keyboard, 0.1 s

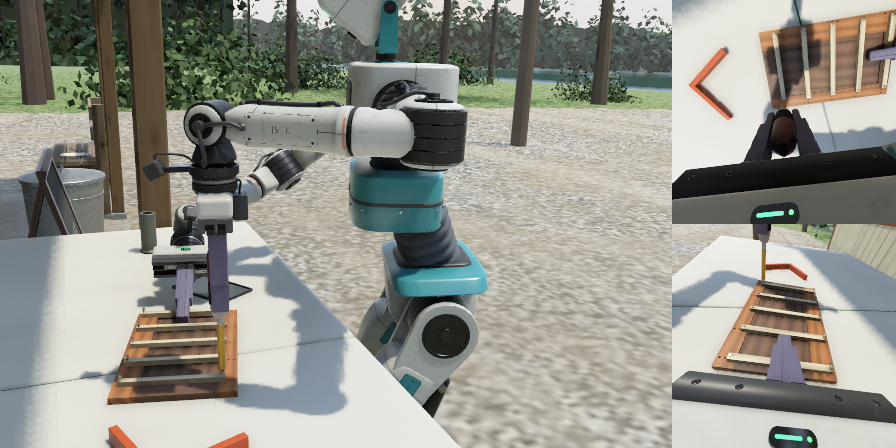R -276 474 1077, 14 46 -88, -99 0 -15, 0. L -164 352 866, 2 100 0, -16 0 99, 30. Base. Camera 1257, 1 26 97, 100 -2 0

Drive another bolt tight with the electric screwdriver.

L> f1 s1 x29
